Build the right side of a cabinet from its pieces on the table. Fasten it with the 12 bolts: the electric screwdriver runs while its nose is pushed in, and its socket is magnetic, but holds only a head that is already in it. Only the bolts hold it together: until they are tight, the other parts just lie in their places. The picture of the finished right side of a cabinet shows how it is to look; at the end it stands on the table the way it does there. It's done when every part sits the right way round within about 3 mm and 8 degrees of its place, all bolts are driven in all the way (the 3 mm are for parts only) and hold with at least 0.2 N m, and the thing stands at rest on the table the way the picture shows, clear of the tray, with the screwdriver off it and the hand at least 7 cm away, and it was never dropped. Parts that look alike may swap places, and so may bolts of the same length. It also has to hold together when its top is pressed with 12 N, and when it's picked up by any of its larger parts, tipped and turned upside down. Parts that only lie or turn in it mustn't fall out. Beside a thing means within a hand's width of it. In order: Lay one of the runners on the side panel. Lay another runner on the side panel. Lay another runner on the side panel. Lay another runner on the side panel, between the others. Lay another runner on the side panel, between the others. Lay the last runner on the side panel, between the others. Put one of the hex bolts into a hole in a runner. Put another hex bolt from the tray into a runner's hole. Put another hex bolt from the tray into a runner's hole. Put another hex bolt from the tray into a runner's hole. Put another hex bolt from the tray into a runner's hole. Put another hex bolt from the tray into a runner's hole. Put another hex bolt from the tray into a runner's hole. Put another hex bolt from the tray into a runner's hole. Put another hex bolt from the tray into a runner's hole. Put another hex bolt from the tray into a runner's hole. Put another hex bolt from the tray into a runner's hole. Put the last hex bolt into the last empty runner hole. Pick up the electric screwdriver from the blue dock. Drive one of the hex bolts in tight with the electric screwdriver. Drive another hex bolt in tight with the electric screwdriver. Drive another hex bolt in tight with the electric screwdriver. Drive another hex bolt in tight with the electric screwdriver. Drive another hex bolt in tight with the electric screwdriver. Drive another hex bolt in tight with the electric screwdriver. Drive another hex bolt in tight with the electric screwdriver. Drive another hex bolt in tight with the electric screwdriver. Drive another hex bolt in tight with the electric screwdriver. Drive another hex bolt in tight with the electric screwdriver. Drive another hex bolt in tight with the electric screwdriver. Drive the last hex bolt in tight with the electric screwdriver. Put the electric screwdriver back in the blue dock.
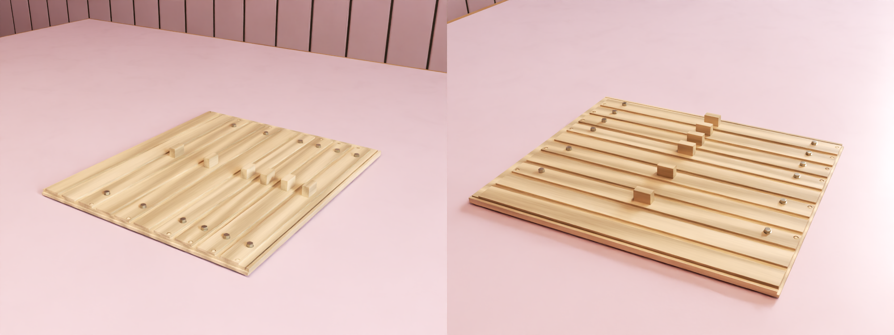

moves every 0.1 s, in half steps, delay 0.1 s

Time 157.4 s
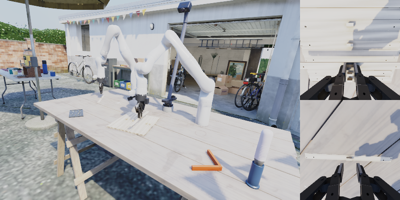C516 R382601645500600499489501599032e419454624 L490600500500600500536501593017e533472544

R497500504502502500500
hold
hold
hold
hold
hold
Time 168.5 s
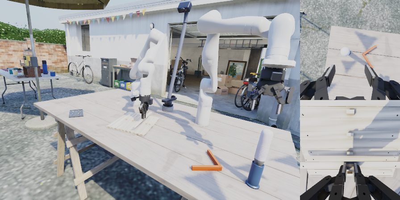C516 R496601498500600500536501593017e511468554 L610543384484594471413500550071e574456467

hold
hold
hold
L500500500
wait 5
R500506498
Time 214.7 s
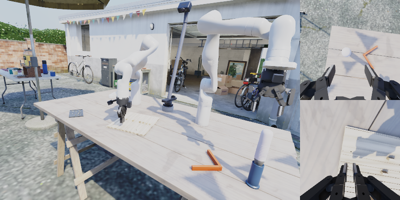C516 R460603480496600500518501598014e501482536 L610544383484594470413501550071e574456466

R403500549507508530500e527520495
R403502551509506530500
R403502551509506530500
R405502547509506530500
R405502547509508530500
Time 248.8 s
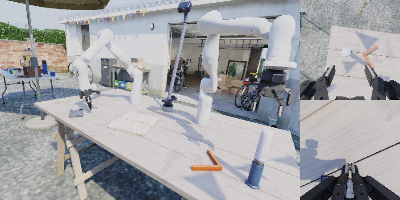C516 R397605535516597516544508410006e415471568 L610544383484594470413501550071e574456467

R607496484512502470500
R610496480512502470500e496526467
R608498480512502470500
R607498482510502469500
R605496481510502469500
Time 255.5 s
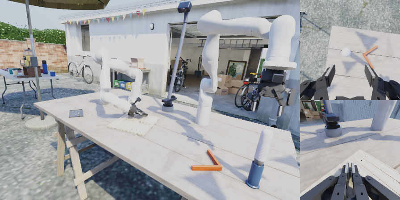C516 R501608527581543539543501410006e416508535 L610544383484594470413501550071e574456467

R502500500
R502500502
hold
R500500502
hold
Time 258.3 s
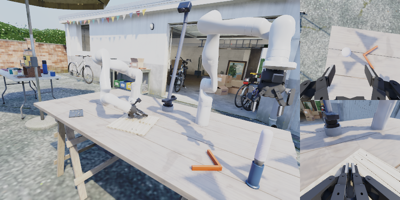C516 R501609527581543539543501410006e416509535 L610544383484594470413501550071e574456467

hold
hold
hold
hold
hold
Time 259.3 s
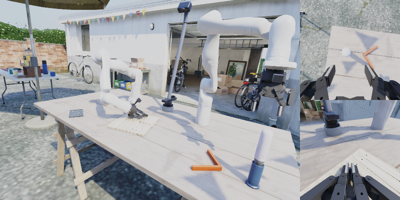C516 R501609527581543539543501410006e416509535 L610544383484594470413501550071e574456467

hold
hold
hold
hold
hold
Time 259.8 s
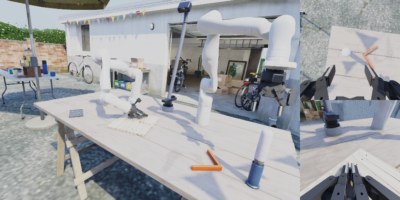C516 R501609527581543539543501410006e416509535 L610544383484594470413501550071e574456467

hold
hold
hold
hold
hold
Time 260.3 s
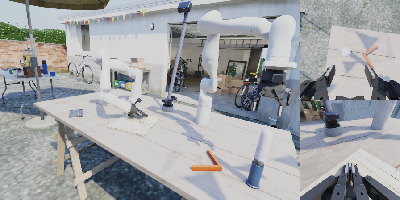C516 R501609527581543539543501410006e416509535 L610544383484594470413501550071e574456467

hold
hold
R500502500500500500515
R500502500500500500507
hold
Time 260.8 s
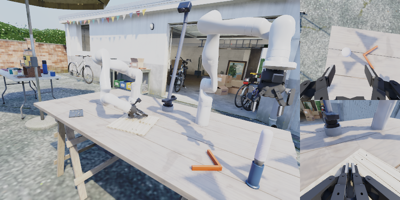C516 R501609527581543539543501410006e416509535 L610544383484594470413501550071e574456467

hold
hold
R500498502
R500492502
R500484502
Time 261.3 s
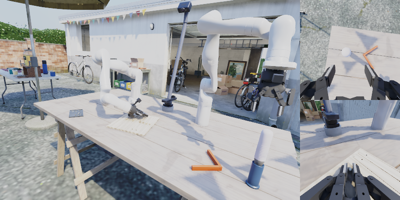C516 R501609527581543539543501410013e416509535 L610544383484594470413501550071e574456467

R498474500
R484472501500504500500
R467472504500510500500e482468531
R443480510500516502500
R426488514500522502500
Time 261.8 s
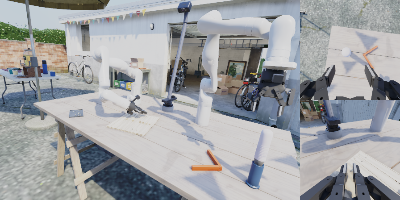C516 R498603528583543536540501408013e414503539 L610544383484594470413501550071e574456467

R408498515500528502500
R401500516500530500500
R399500517500530500500
R397500517500530502500e450488578
R395500517500530502500
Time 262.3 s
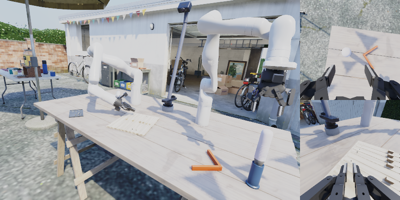C516 R474602531588545515516501401013e398498558 L610544383484594470413500550071e574456467

R395500517500530502500
R395502519500530502500
R397500519502530502500
R397502519502530500500e475498567
R397502517500530500500
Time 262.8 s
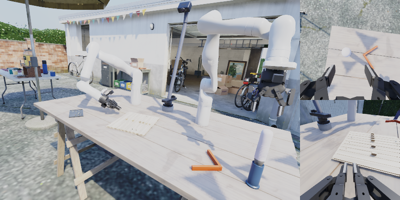C516 R446602535588547490488501401013e387495580 L610544383484594470413501550071e574456467

R397502517500530502500
R397500517502530502500
R397500517502530502500
R395500517500530500500
R395502517500530500500e486512550
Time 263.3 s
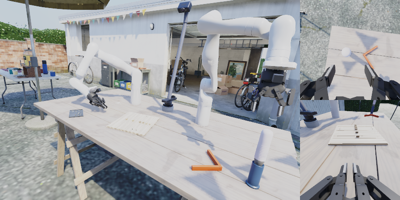C516 R418602539581548467461501408013e381496596 L610544383484594470413501550071e574456467

R395502519502532502500
R395502517502532502500
R395502519500530502500
R397500517500530502500
R395502517502532502500
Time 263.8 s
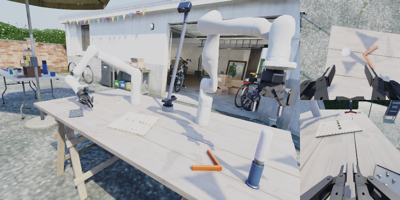C516 R389602543568550446437501422013e378500609 L610544383484594470413501550071e574456467

R399504515502530500500e490520529
R403506516500528500500
R418508515500524502500
R434514514500520502500
R458514506500514502500
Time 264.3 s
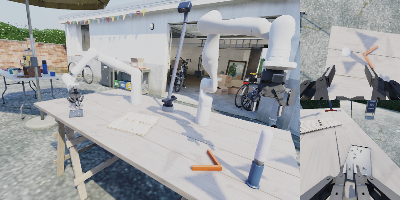C516 R363603547552551431419501441013e375506618 L610544383484594470413501550071e574456467

R479514502
R494508499
hold
hold
hold
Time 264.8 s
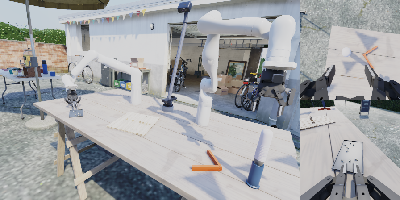C516 R357606548547551428416500446013e374509619 L610544383484594470413501550071e574456467

hold
R500500500
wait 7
R500500498
R503504494500502500500
R509508487500504500500
R514512478500504500500
R517514473500504500500
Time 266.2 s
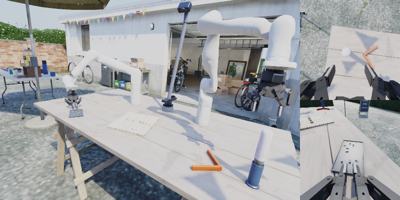C516 R359607546546551427415500447013e374509619 L610544383484594470413501550071e574456467

R517516473500504500500
R514516480500504500500
R509512485
R504510491
R501504494
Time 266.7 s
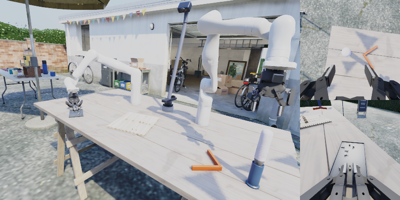C516 R362611540544551426414501449013e374509618 L610544383484594470413501550071e574456467

R502504498
R502504498502500500487
hold
R502504498500500500500
hold
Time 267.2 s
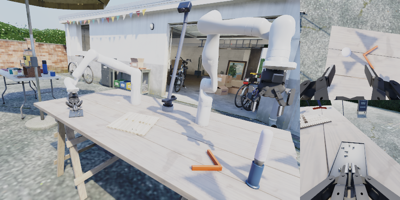C516 R362611540544551426414501449006e374509617 L610544383484594470413501550071e574456467

hold
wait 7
R499500504
R497496506
R501488506502500500500
R508480501504500503500
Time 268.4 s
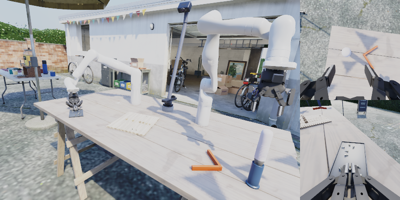C516 R362611540544551426414501450006e374509617 L610544383484594470413501550071e574456467

R529480489509500506500e521448477
R550484475513500507500
R569486460515500507500
R578490454519500510500
R586494445520498512500
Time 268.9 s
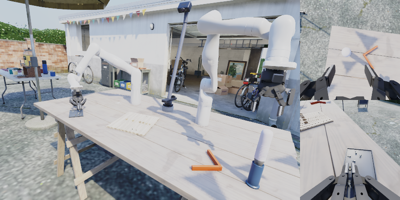C516 R374606535541560431413501450006e380495612 L610544383484594470413501550071e574456467

R588494444520500512500
R588494445520500512500e560430430
R590490444520500512500
R590490444520500512500
R590490446520500512500
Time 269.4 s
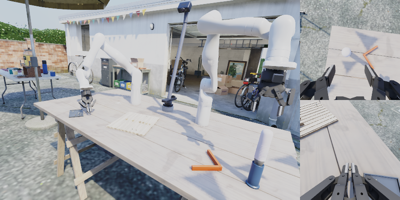C516 R398605520533575443414501450006e395477595 L610544383484594470413501550071e574456467

R590492446520500512500
R585492447520500512500
R583492451519500510500
R578492452517500509500e598470423
R574494453517500509500
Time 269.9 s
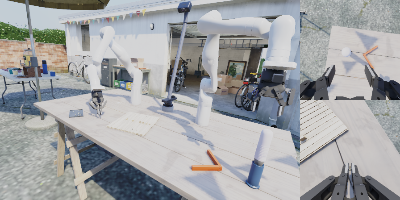C516 R421603507525587457413501450006e416465577 L610544383484594470413501550071e574456467

R572496453517500509500
R568494454516500511500
R567496458515500509500
R565496459515500509500
R563496459515500509500
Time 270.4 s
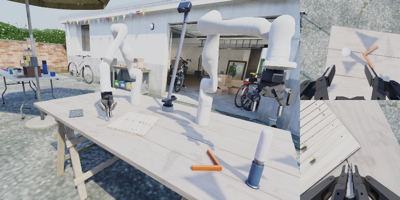C516 R440602496518594470413500450006e442461560 L610544383484594470413501550071e574456467

R569496460515498509500
R569496458515500509500
R571498457517500509500
R574496455517500509500e604528459
R578498454519500510500
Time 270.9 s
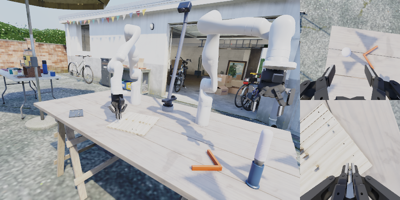C516 R458601485511598482413500450006e468463549 L610544383484594470413501550071e574456467

R581496448518500512500
R584496445518498512500
R586496445518498512500
R583500449519500510500
R576504451519500510500
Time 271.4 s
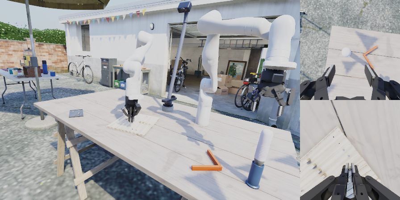C516 R480599472501600498414500450006e491475539 L610544383484594470413501550071e574456467

R560512461515500507500
R544518472511500504500e531562467
R523520484506500503500
R512518492
R503512496
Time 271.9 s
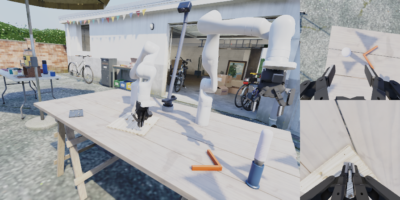C516 R493602464494599509413500450006e502491530 L610544383484594470413501550071e574456467

hold
hold
hold
hold
hold
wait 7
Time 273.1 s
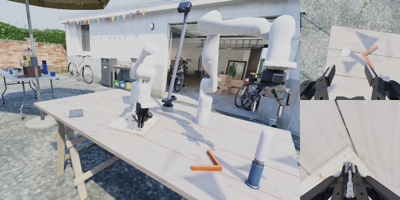C516 R493603464495600508413500450006e502492530 L610544383484594470413501550071e574456467

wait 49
R500504500
R500512500
R500520502
R498526502
R498522502
R500514502
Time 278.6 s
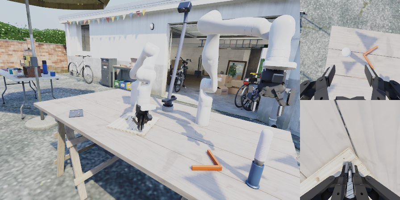C516 R493608464495600508413500450006e503494529 L610544383484594470413501550071e574456467

R502506500
R502502498
R500502498
R501502496
R502500498
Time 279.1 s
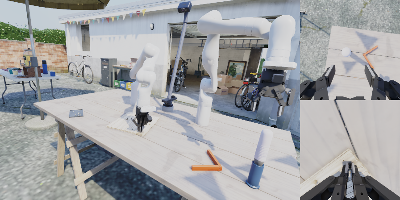C516 R493609464495600508413500450006e503495528 L610544383484594470413501550071e574456467

hold
R502502502
hold
R499502504
hold
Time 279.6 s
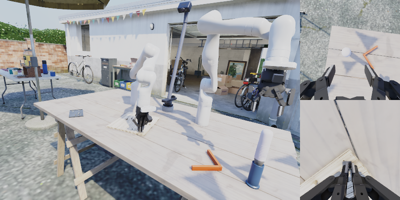C516 R493609464495600508413500450006e503495528 L610544383484594470413501550071e574456467

hold
R498500498
hold
R498500498
R500500498
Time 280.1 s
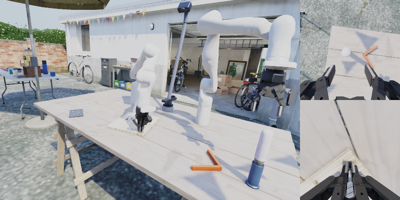C516 R493610464495600509413500450006e503495528 L610544383484594470413501550071e574456467

R502500498
hold
R500502500
hold
hold
hold
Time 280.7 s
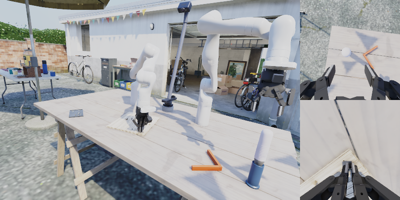C516 R493610464495600508413500450006e503495528 L610544383484594470413501550071e574456467

hold
hold
hold
hold
hold
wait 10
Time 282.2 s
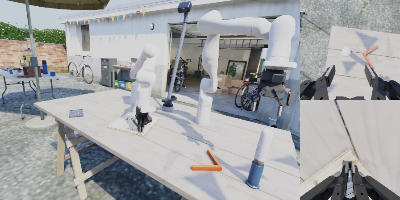C516 R493610464495600508413500450006e503495528 L610544383484594470413501550071e574456467

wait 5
R500502500500500500515
R500502500500500500507
hold
hold
R500498500
R500494500
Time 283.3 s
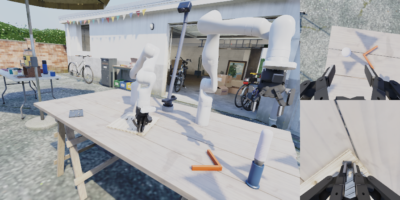C516 R493610464495600508413500450013e503495528 L610544383484594470413501550071e574456467

R500486500
R498476500
R493472503498504498500
R482474511496510497500
R468480520493516497500
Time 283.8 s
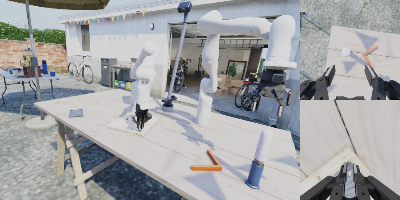C516 R492605465496600507412500452013e502492529 L610544383484594470413501550071e574456467

R456486526489524496500
R443490532485530493500
R436498539483534493500
R433498540483536495500e474446538
R433500540482536497500
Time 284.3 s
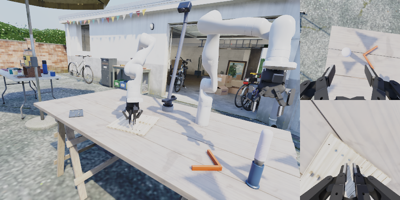C516 R478603473502600496403500475013e495478537 L610544383484594470413500550071e574456467

R429500539482538499500
R429500539480538500500
R433500540480536500500
R429498539481536503500
R429498539483536503500
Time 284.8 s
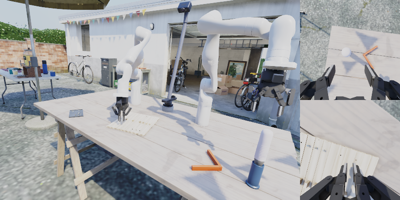C516 R459603483499598478400501509013e487467546 L610544383484594470413500550071e574456467

R433498540483536505500
R431500540482536507500
R436500537482534507500
R436502537484532507500
R440502537486532508500
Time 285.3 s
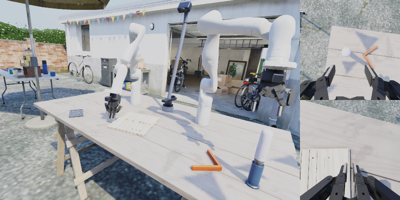C516 R440602493485593465409501541013e475460553 L610544383484594470413500550071e574456467

R440500535486530510500
R441498533486530510500
R440500535488530510500e426502514
R438500537488532510500
R435502541488534512500
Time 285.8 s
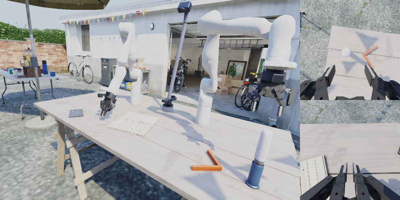C516 R424602502467586461424500565013e457458558 L610544383484594470413501550071e574456467

R433500540487536514500
R431500540489536516500
R429500541489536516500
R431502542491536517500
R429502541492538519500
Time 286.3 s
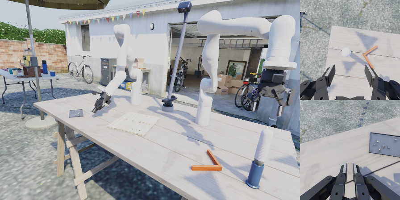C516 R405602513445576466449501586013e449463554 L610544383484594470413501550071e574456467

R431502544494538519500
R431500544494536519500
R431500544494536519500e493538462
R431500542496536520500
R431502542498538520500
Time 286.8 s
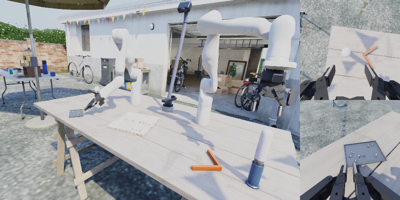C516 R386602524425564484480501598013e448471545 L610544383484594470413501550071e574456467

R436502539501536518500
R442506536501532516500
R452510529501524515500
R468514520502518511500
R481512513501510506500
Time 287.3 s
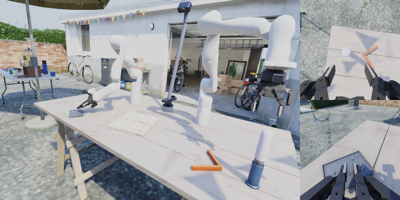C516 R371604534415552506507501600013e446482535 L610544383484594470413501550071e574456467

R493510503500504502500
R498506502e490506498
hold
hold
hold
